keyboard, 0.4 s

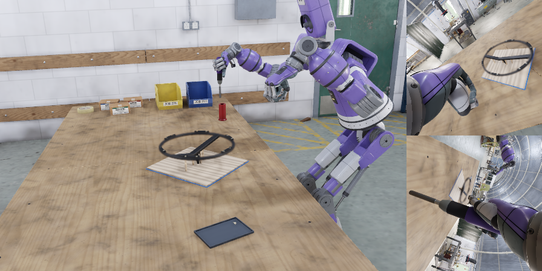R 28 355 2152, -89 34 -29, 30 -2 -95, 0, tips 65 96 79, 21 45 90, 5 38 82, -11 33 72. L 248 364 1402, 0 100 0, 96 0 27, 0, tips 16 -41 106, 20 -50 107, 7 -45 63, -10 -43 56. Base. Camera 646, -1 32 95, 100 4 0

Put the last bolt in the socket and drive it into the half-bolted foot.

R> a1 r1 s6 index 0 -1 -1 middle 0 0 -1 ring -1 -1 -1
